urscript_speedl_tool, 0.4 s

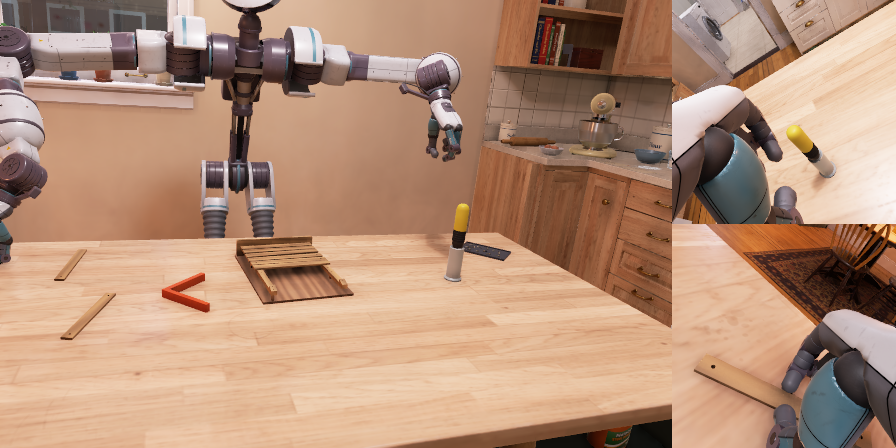R -817 540 1199, 9 99 -9, -74 0 -67, 6, tips 24 37 133, 27 74 135, 9 54 84. L 315 234 1485, 0 100 -1, -41 1 91, 18, tips 24 -31 134, 25 -85 136, 8 -55 93. Base. Camera 539, 2 29 96, 100 -8 0

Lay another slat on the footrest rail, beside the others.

speedl(in_tool([0.051, -0.062, -0.045, 0.01, -0.01, -0.13]), a=5) # right
rq_move(255) # right
set_thumb([0.000, 0.000, 0.000]) # right
set_index([0.000, 0.000, 0.000]) # right
set_middle([0.000, 0.001, -0.007]) # right
speedl(in_tool([0.000, 0.000, 0.000, 0.00, 0.00, 0.00]), a=5) # left
rq_move(215) # left
set_thumb([0.000, 0.000, 0.000]) # left
set_index([0.000, 0.000, 0.000]) # left
set_middle([0.000, 0.000, 0.000]) # left
set_base([0.000, 0.000, 0.000])
